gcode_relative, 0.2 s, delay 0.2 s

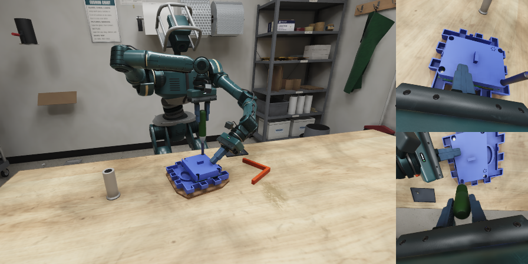R 471 -75 228, 1 -1 -100, 2 -100 1, 30. L 567 -77 78, 1 -80 -60, -100 -1 -1, 0. Base. Camera 1174 -435 466, -84 41 -35, 44 90 -2

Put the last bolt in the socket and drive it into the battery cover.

T1 G91 G1 X0.7 Y0.7 Z16.2 A0.0 B0.0 C0.0 S0.0
